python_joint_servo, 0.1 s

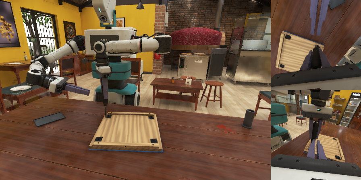R joints 60 34 -72 80 -43 69 -87, 421 17 182, -36 87 -33, 92 38 0, 7. L joints 90 31 -93 115 -90 89 34, 373 95 155, -1 2 -100, -77 -64 -1, 30. Torso joints 363. Base. Camera 1078 443 440, -92 -23 -31, -24 97 1
right.servo_j([1.045, 0.590, -1.261, 1.393, -0.752, 1.208, -1.524])
right.gripper.move(0.007)
left.servo_j([1.573, 0.549, -1.623, 2.011, -1.579, 1.547, 0.588])
left.gripper.move(0.030)
torso.move(0.363)
base.move(0.000, 0.000, 0.000)

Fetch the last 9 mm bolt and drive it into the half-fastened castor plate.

right.servo_j([1.046, 0.588, -1.261, 1.389, -0.751, 1.211, -1.524])
right.gripper.move(0.009)
left.servo_j([1.561, 0.551, -1.632, 2.007, -1.594, 1.535, 0.583])
left.gripper.move(0.000)
